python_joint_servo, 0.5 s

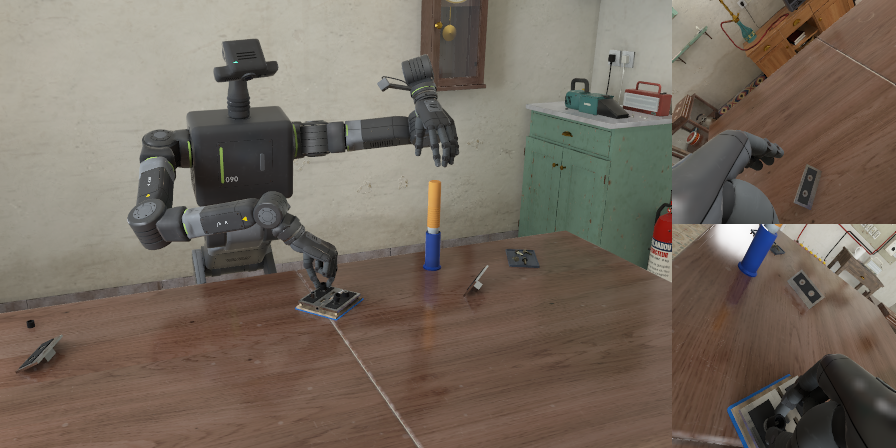R joints 78 12 -70 81 72 -62 -9, 534 102 41, 1 5 -100, 31 95 5, 3, tips 16 34 124, 16 60 125, 6 45 63, -10 43 56, -22 42 51. L joints 110 72 -60 102 82 -96 29, 485 395 312, 0 -1 -100, -100 -3 0, 96, tips 15 12 123, 21 -106 124, 4 -106 125, -13 -107 122, -28 -104 102. Torso joints 180. Base. Camera 1865 -276 671, -90 28 -33, 30 95 -2
right.servo_j([1.366, 0.204, -1.215, 1.421, 1.263, -1.086, -0.159])
right.gripper.move(0.003)
right.move_thumb(0.016, 0.034, 0.124)
right.move_index(0.016, 0.060, 0.125)
right.move_middle(0.006, 0.045, 0.063)
right.move_ring(-0.010, 0.043, 0.056)
right.move_little(-0.022, 0.042, 0.051)
left.servo_j([1.919, 1.252, -1.055, 1.782, 1.432, -1.675, 0.512])
left.gripper.move(0.096)
left.move_thumb(0.015, 0.012, 0.123)
left.move_index(0.021, -0.106, 0.124)
left.move_middle(0.004, -0.106, 0.125)
left.move_ring(-0.013, -0.107, 0.122)
left.move_little(-0.028, -0.104, 0.102)
torso.move(0.180)
base.move(0.000, 0.000, 0.000)

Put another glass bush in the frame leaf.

right.servo_j([1.373, 0.183, -1.230, 1.393, 1.261, -1.108, -0.158])
right.gripper.move(0.000)
right.move_thumb(0.016, 0.045, 0.121)
right.move_index(0.017, 0.049, 0.122)
right.move_middle(0.006, 0.044, 0.063)
right.move_little(-0.021, 0.041, 0.052)
